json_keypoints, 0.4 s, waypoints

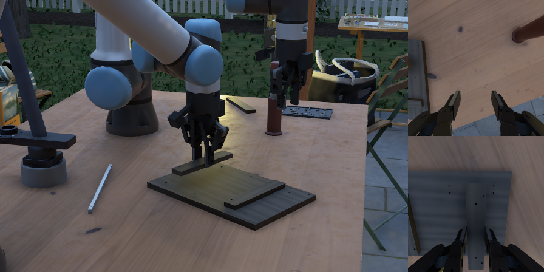R 353 76 829, 0 1 -100, -87 50 0, 29. L 513 300 910, 0 0 -100, 43 90 0, 55. Camera 687 -1263 1324, -23 92 -31, 97 24 0
{"right": {"points": [353.3, 75.3, 948.9, 374.5, 63.9, 828.8, 332.0, 88.2, 829.0]}, "left": {"points": [513.2, 299.4, 1030.4, 529.0, 333.7, 910.4, 497.0, 265.7, 910.3]}}

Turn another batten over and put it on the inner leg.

{"right": {"points": [341.1, 81.6, 941.3, 356.4, 73.7, 821.2, 325.9, 91.1, 821.3]}, "left": {"points": [514.9, 299.6, 1030.5, 529.6, 333.8, 910.4, 498.0, 265.7, 910.6]}}
